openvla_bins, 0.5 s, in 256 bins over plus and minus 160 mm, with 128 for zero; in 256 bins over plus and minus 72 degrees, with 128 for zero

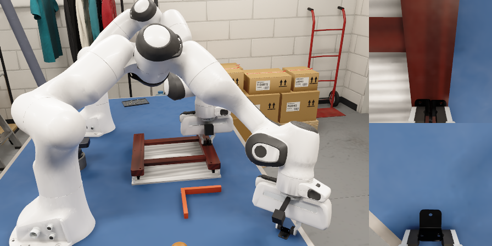R 276 281 878, -9 97 21, -81 -19 55, 25. L 88 68 1262, 4 93 38, 99 -8 9, 12. Camera 618, -3 -92 -38

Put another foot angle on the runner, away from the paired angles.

115 96 137 137 105 122 68 126 108 121 127 126 127 38
